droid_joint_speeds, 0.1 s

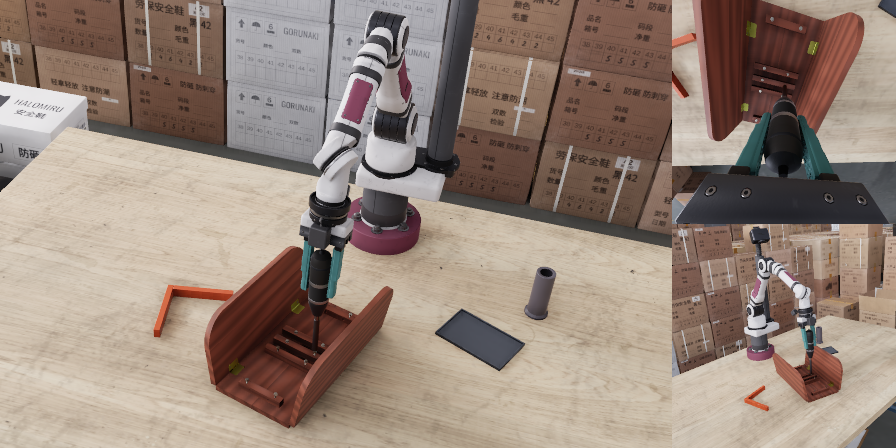R joints 4 26 93 -18 62 -12, 449 -33 193, 13 -2 -99, 14 99 0, 37. Camera 1606 226 1195, -79 -16 -59, -25 97 7

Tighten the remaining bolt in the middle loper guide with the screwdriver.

[0.00, 0.00, 0.00, 0.00, 0.00, 0.00, 0.66]
